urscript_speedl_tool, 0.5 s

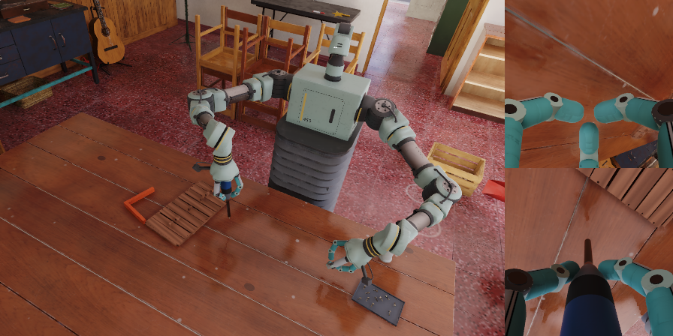R -25 820 839, 10 99 0, 54 -6 84, 23, tips 0 -19 146, 17 9 146, -18 9 146. L 335 937 657, -58 80 17, -65 -32 -69, 12, tips 0 14 133, 13 -7 133, -12 -7 132. Base. Camera 997, 5 64 77, 100 -8 0

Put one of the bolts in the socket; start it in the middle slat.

speedl(in_tool([0.114, -0.024, 0.022, 0.03, 0.17, -0.56]), a=5) # right
rq_move(241) # right
set_thumb([0.000, 0.001, 0.000]) # right
set_index([0.000, 0.000, 0.000]) # right
set_middle([0.000, 0.000, 0.002]) # right
speedl(in_tool([0.141, 0.008, -0.076, -0.04, 0.47, -1.84]), a=5) # left
rq_move(233) # left
set_thumb([0.000, 0.000, 0.000]) # left
set_index([0.000, 0.000, 0.000]) # left
set_middle([0.000, 0.000, 0.000]) # left
set_base([0.000, 0.000, 0.000])
